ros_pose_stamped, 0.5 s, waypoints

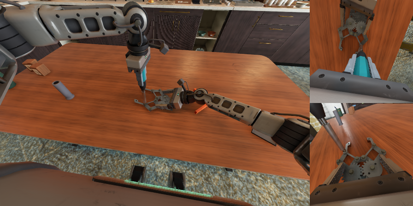R 494 26 793, 21 87 -45, 97 -23 0, 103. L 450 112 951, 0 0 -100, -99 13 0, 30. Base. Head 8 52. Camera 112 10 1238, 61 8 -79, 14 -99 0
right_pose: {position: {x: 0.4943, y: 0.0259, z: 0.7928}, orientation: {x: -0.669, y: -0.527, z: -0.412, w: 0.324}}
right_gripper: {position: 0.1027}
left_pose: {position: {x: 0.4503, y: 0.1115, z: 0.9514}, orientation: {x: -0.661, y: 0.750, z: -0.001, w: 0.000}}
left_gripper: {position: 0.0301}
base: {forward: 0.0000, left: 0.0000, turn_left: 0.000}
head: {pan: 0.138, tilt: 0.908}

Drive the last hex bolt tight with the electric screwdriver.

right_pose: {position: {x: 0.4911, y: 0.0233, z: 0.7742}, orientation: {x: -0.677, y: -0.534, z: -0.396, w: 0.315}}
left_pose: {position: {x: 0.4540, y: 0.1141, z: 0.9427}, orientation: {x: -0.661, y: 0.750, z: 0.000, w: 0.001}}
left_gripper: {position: 0.0201}
base: {forward: -0.0001, left: 0.0000, turn_left: 0.000}
head: {pan: 0.138, tilt: 0.907}
